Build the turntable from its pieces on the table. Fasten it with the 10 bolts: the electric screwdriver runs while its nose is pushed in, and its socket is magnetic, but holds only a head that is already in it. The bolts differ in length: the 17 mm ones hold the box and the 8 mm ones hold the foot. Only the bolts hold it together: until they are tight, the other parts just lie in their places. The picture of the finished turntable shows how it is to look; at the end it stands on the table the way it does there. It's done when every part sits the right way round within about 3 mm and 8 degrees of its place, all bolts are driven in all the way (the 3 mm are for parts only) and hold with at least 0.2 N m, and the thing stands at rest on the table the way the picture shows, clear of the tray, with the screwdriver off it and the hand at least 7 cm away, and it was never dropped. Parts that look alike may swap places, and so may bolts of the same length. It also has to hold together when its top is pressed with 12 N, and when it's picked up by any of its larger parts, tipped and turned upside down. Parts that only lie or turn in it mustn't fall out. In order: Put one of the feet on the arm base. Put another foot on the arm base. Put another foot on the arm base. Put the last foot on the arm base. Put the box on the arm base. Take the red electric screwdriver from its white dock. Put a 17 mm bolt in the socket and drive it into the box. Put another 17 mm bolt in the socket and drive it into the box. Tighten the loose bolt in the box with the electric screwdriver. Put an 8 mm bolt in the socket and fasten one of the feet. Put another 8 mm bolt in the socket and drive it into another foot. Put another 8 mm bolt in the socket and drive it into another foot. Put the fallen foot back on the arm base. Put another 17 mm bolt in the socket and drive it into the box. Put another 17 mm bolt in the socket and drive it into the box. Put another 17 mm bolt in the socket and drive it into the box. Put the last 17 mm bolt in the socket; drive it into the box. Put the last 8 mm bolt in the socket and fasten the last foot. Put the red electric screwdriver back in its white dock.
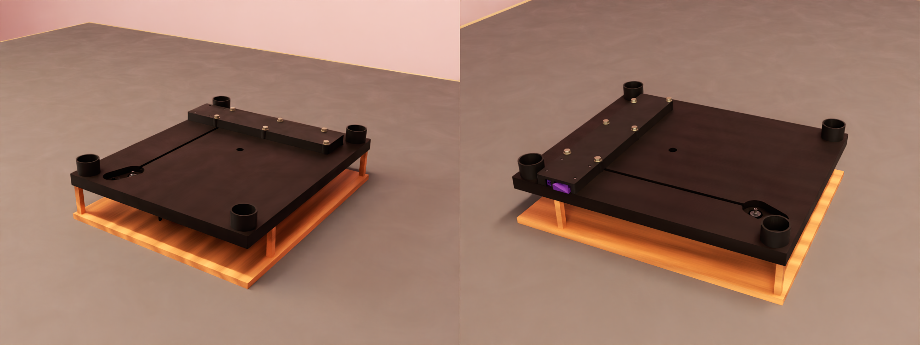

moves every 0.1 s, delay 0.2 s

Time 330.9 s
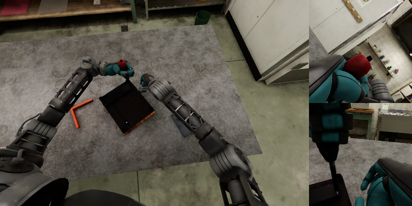C569 R479661338451587500502501600007t518532607i518563607m507543574r490540566e562620243 L474623328566497425425503434000t535439604i520464571m505465570r491468564e386627267

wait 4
Lr499490490
hold
hold
hold
Lr499490491
hold
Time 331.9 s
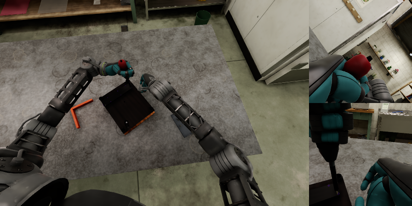C569 R479661338451587500502501600007t518532607i518563607m507543574r490540566e562620243 L474623328566497425425503434000t535439604i520464571m505465570r491468564e386627267

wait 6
Lm501491488
hold
hold
hold
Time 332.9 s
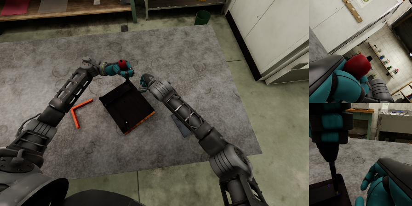C569 R479661338451587500502501600007t518532607i518563607m507543574r490540566e562620243 L474623328566497425425503434000t535439604i520464571m506465570r491468564e386627267

hold
hold
L502499501501499500500
L502499501501497500500m500491488
L501499500
